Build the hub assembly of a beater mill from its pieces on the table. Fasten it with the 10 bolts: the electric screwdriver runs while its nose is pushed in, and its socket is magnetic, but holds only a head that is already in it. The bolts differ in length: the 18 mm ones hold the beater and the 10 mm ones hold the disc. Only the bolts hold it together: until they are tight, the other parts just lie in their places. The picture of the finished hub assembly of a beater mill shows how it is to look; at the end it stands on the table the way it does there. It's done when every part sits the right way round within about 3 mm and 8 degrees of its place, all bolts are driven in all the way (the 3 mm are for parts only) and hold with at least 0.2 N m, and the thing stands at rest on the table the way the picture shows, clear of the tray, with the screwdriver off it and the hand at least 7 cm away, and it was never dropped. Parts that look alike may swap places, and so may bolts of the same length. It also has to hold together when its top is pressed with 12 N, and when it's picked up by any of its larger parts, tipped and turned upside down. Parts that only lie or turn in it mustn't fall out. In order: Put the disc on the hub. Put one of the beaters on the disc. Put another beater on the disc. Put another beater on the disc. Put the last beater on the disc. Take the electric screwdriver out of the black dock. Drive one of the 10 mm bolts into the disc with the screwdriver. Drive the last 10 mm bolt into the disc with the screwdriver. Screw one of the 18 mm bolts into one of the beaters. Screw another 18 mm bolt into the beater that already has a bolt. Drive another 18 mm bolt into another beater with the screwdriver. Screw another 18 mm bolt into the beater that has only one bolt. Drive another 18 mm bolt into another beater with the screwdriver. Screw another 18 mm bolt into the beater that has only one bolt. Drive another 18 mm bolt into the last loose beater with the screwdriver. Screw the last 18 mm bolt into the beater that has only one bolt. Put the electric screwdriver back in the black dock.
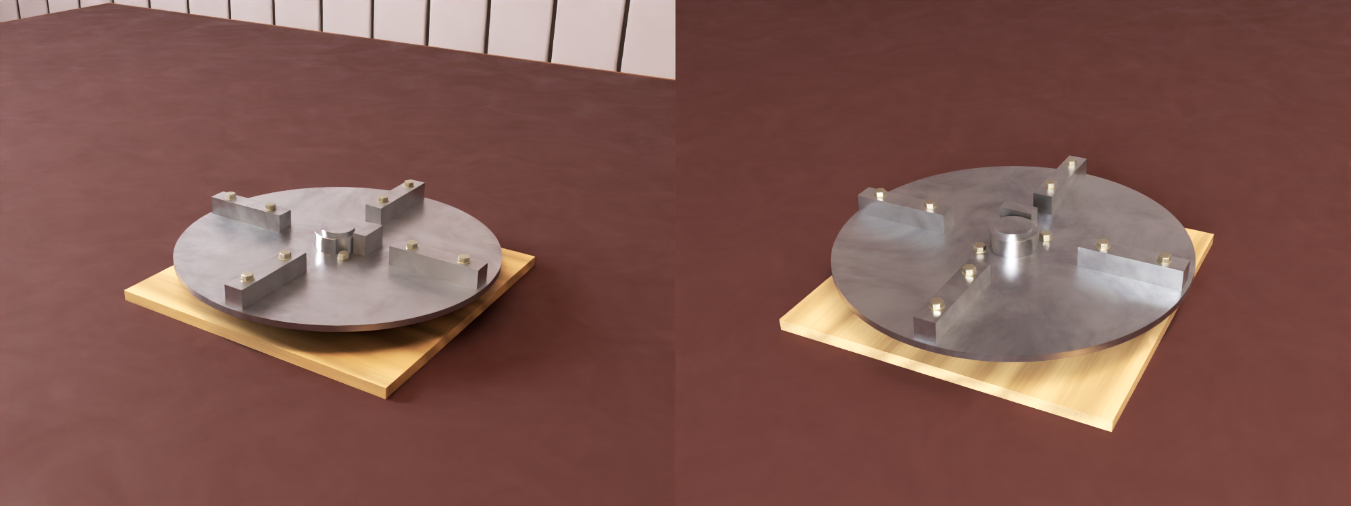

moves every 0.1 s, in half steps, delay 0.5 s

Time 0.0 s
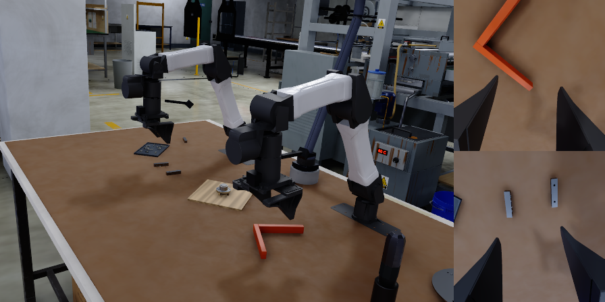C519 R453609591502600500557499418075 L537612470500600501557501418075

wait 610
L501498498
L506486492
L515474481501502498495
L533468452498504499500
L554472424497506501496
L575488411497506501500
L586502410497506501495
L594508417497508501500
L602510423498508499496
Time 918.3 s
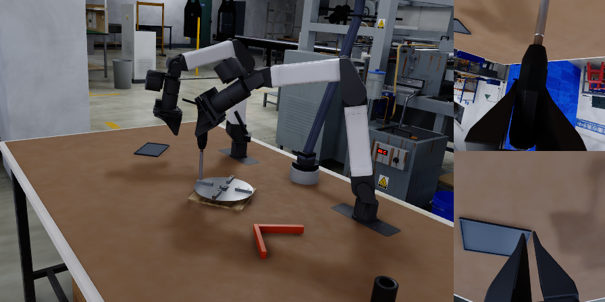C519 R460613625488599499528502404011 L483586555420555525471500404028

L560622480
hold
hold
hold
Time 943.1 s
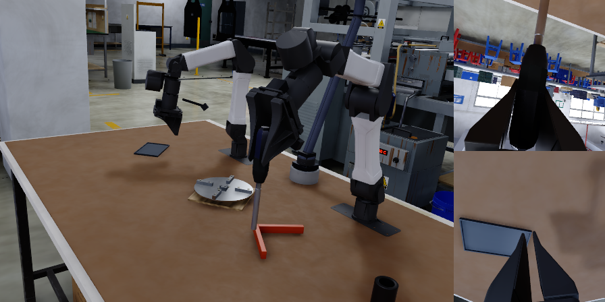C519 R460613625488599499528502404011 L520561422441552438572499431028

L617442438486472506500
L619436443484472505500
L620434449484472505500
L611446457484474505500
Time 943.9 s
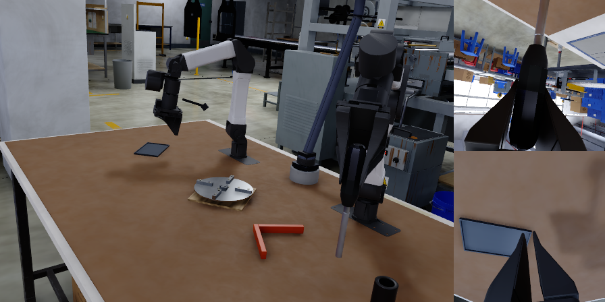C519 R460613625488599499528502404011 L558558400465553422591498458028

hold
hold
hold
hold
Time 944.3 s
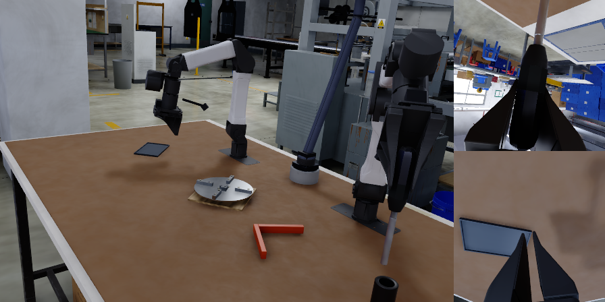C519 R460613625488599499528502404011 L573559395475553419595498469028

hold
hold
hold
hold
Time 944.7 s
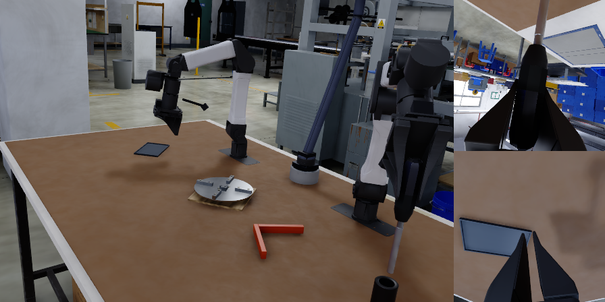C519 R460613625488599499528502404011 L575562395476554419596498471028

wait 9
L500448496
L500454496
L501464494
L500478491
L499490488
L499502488
L498512490
L498526492
L498536490
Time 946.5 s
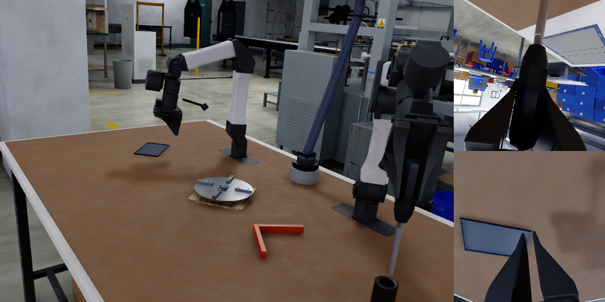C519 R460613625488599499528502404011 L575563395476553419596498471028

L499540488
L498536487
L498518487
L498498487
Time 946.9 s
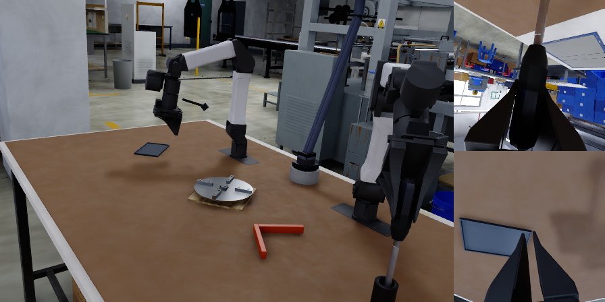C519 R460613625488599499528502404011 L574573394476553419595498470028

L498480487
L496472486
L498472487
L498468487
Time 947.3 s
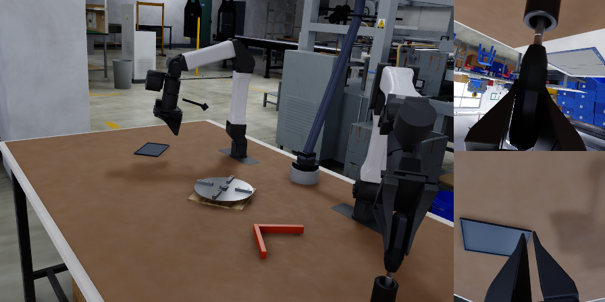C519 R460613625488599499528502404011 L575588394476553419596498470028

L499464486
hold
hold
hold
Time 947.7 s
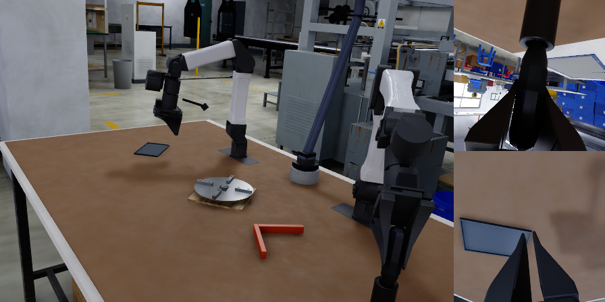C519 R460613625488599499528502404011 L574592394476553419595498470028

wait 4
L499466488486500501500
L503488495495500502500
L504496497497498501521
L501496498
hold
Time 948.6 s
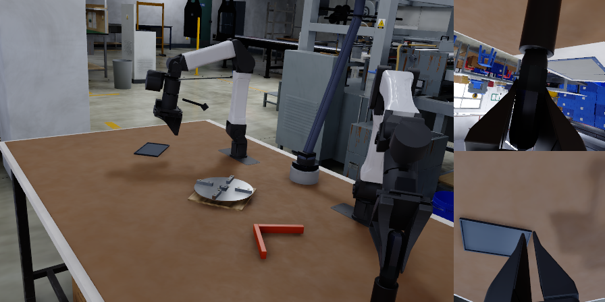C519 R460613625488599499528502404011 L574594395475553419595499470028

L503496499498500499500
hold
L502498501
hold
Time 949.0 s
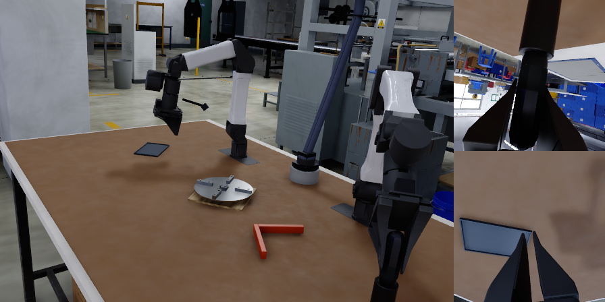C519 R460613625488599499528502404011 L575594395475554419595499470049

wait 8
L504486509499500502500
L506470519501498503500
L510460544504498505500
L517458570507500504500
L518452582505500503500
L519454583
L517466566
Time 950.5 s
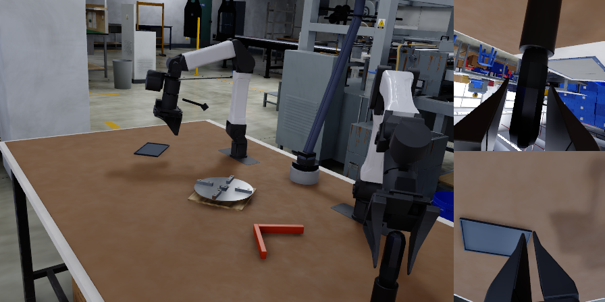C519 R460613625488599499528502404011 L575593395475553419595499470049

L512480550
L508494532
hold
hold
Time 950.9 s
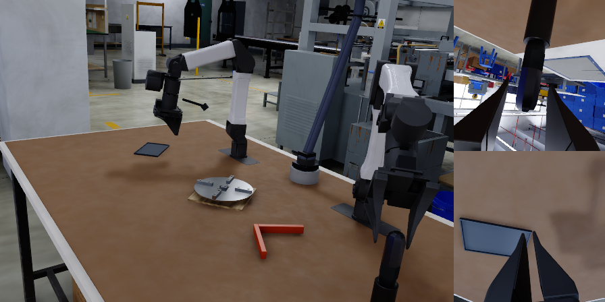C519 R460613625488599499528502404011 L578585406475555420595500470049

hold
hold
hold
hold
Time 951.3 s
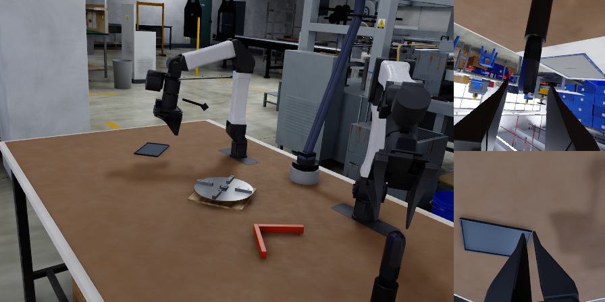C519 R460613625488599499528502404011 L579582412475555421595501470049

hold
hold
hold
hold
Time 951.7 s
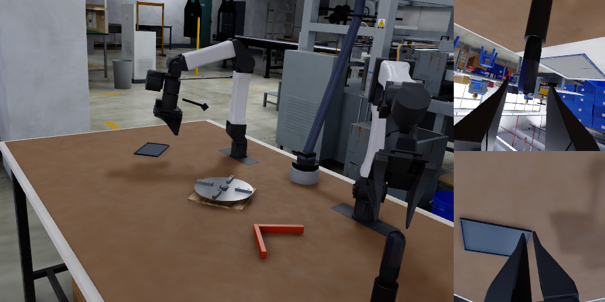C519 R460613625488599499528502404011 L579582412475555421595501470049

hold
hold
hold
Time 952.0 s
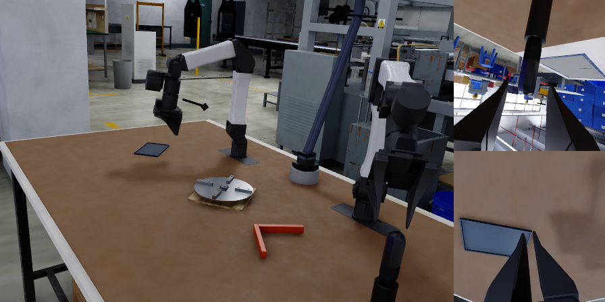C519 R460613625488599499528502404011 L579582412475555421595501470049

hold
hold
hold
hold
hold
hold
hold
hold
hold
hold
hold
hold
hold
hold
hold
hold
hold
hold
L502500508
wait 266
L501498507
done
